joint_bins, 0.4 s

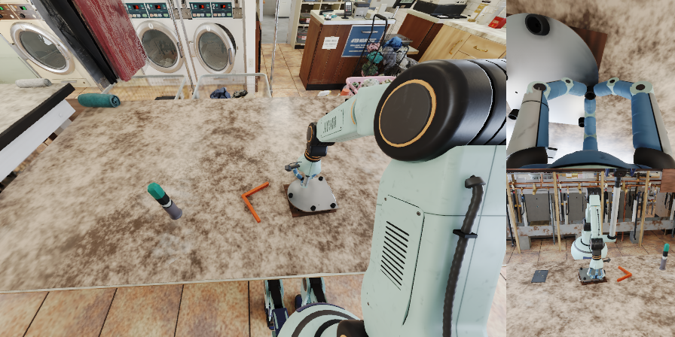R joints 3 23 105 1 41 12, 455 -23 41, -1 0 -100, 96 -26 -1, 13, tips 0 -15 132, 13 7 132, -12 6 132. Torso joints 155. Base. Camera 57 207 639, 62 -3 -78, -4 -100 0

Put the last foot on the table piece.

128 130 128 128 127 128 0 128 128 128 128 128 128 128 128 128 128 128 128 128
